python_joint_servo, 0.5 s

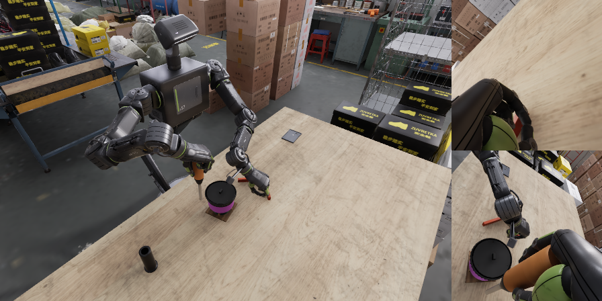R joints 82 58 -52 83 110 -95 -43, 482 -298 307, -2 2 -100, 27 96 1, 28, tips 14 26 124, 24 70 125, 6 68 125, -10 43 56, -22 42 51. L joints 58 -5 -71 65 10 -90 76, 574 -40 27, 5 13 -99, -96 -28 -8, 0, tips 18 -39 107, 20 -51 108, 7 -44 64, -10 -42 57, -22 -41 52. Torso joints 375. Base. Camera 950 -672 884, -52 57 -64, 74 67 -1
right.servo_j([1.425, 1.006, -0.907, 1.452, 1.926, -1.658, -0.750])
right.gripper.move(0.028)
right.move_thumb(0.014, 0.026, 0.124)
right.move_index(0.024, 0.070, 0.125)
right.move_middle(0.006, 0.068, 0.125)
right.move_ring(-0.010, 0.043, 0.056)
right.move_little(-0.022, 0.042, 0.051)
left.servo_j([1.010, -0.079, -1.247, 1.129, 0.174, -1.574, 1.322])
left.gripper.move(0.000)
left.move_thumb(0.018, -0.039, 0.107)
left.move_index(0.020, -0.051, 0.108)
left.move_middle(0.007, -0.044, 0.064)
left.move_ring(-0.010, -0.042, 0.057)
left.move_little(-0.022, -0.041, 0.052)
torso.move(0.375)
base.move(0.000, 0.000, 0.000)

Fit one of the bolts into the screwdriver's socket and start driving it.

right.servo_j([1.424, 1.006, -0.906, 1.453, 1.927, -1.657, -0.750])
right.gripper.move(0.013)
right.move_thumb(0.016, 0.047, 0.118)
right.move_index(0.022, 0.059, 0.123)
right.move_middle(0.006, 0.059, 0.122)
right.move_little(-0.021, 0.041, 0.051)
left.servo_j([1.119, -0.026, -1.402, 1.213, 0.314, -1.539, 1.063])
left.move_thumb(0.018, -0.043, 0.104)
left.move_index(0.020, -0.046, 0.106)
left.move_middle(0.007, -0.044, 0.065)
left.move_ring(-0.011, -0.042, 0.057)
left.move_little(-0.021, -0.041, 0.053)
torso.move(0.377)
